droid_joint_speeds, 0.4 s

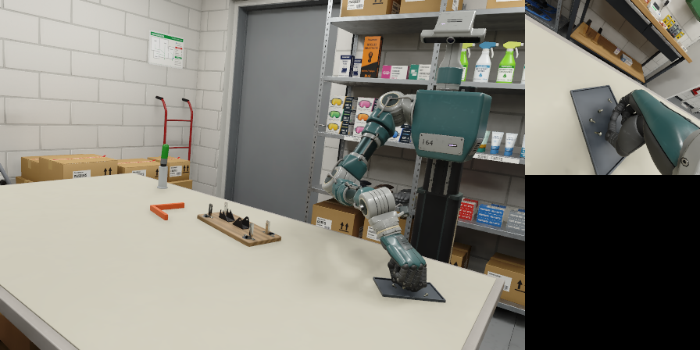R joints 36 13 -49 81 55 -65 -34, 521 89 3, 1 0 -100, 26 97 0, 0, tips 18 40 106, 19 53 107, 6 45 64, -10 43 57, -22 41 52. Torso joints 700. Base. Camera 1480 337 420, -79 -58 -18, -60 79 9

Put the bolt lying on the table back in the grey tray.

[0.00, -0.01, 0.00, -0.04, 0.03, 0.01, -0.05, 1.00, 0.001, -0.001, 0.004, 0.000, 0.000, 0.000, 0.000, 0.000, 0.000, 0.000, 0.000, 0.000, 0.000, 0.000, 0.000, 0.000, 0.000, 0.000, 0.000]
